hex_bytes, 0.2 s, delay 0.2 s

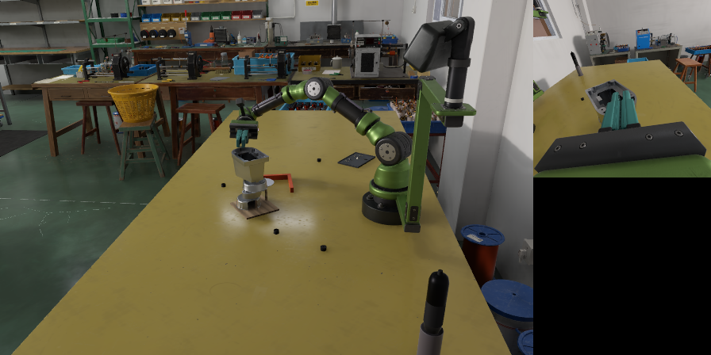R -100 433 1317, -7 15 -99, -100 -7 6, 6. Camera 648, -1 39 92, 100 4 0

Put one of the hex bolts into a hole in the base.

7ED7FE801800800800FF2
